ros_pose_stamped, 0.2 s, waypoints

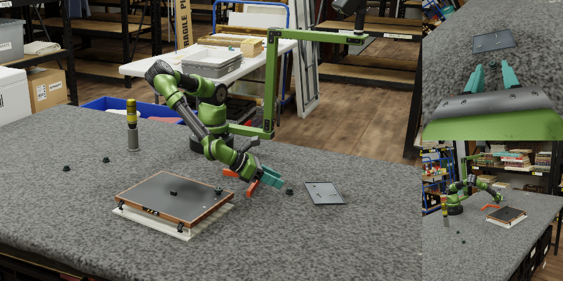R 262 355 48, -43 77 -48, 87 49 0, 40. Camera 1615 794 731, -84 -41 -36, -44 90 1
pose: {position: {x: 0.2615, y: 0.3553, z: 0.0485}, orientation: {x: -0.431, y: -0.743, z: -0.259, w: 0.442}}
gripper: {position: 0.0401}

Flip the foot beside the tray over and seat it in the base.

pose: {position: {x: 0.2608, y: 0.3564, z: 0.0466}, orientation: {x: -0.432, y: -0.743, z: -0.259, w: 0.441}}
